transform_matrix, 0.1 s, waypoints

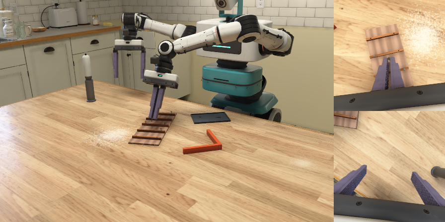R 424 -328 889, 21 11 -97, 46 -89 0, 117. L 614 -3 820, 45 7 -89, 36 -93 11, 6. Base. Camera 1455 799 1275, -71 -62 -35, -65 76 -3
right matrix: 0.864 0.458 0.210 0.424 0.446 -0.889 0.106 -0.328 0.235 0.002 -0.972 0.889; gripper: 0.117
left matrix: 0.818 0.356 0.453 0.614 0.364 -0.929 0.073 -0.003 0.446 0.105 -0.889 0.820; gripper: 0.006
base: 0.000 0.000 0.000

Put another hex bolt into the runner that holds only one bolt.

right matrix: 0.863 0.458 0.214 0.424 0.444 -0.889 0.113 -0.327 0.242 -0.003 -0.970 0.889
left matrix: 0.821 0.260 0.508 0.640 0.202 -0.965 0.168 -0.018 0.534 -0.035 -0.845 0.814; gripper: 0.003
